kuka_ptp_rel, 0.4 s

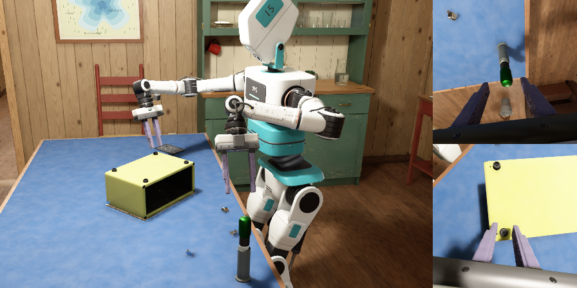R joints 80 28 -70 65 97 -95 106, 549 -133 195, -14 35 -93, 93 36 -1, 31. L joints 99 77 -89 103 64 -106 98, 433 556 269, 9 49 -87, -98 19 0, 66. Torso joints 364. Base. Camera 906 1672 829, -31 -89 -33, -94 33 1

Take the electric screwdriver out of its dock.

R: PTP_REL {A1 0.00, A2 -0.03, A3 -0.01, A4 -0.05, A5 -0.01, A6 0.00, A7 -0.02}
L: PTP_REL {A1 -1.33, A2 0.45, A3 -0.50, A4 -1.91, A5 -2.22, A6 1.96, A7 -0.29}
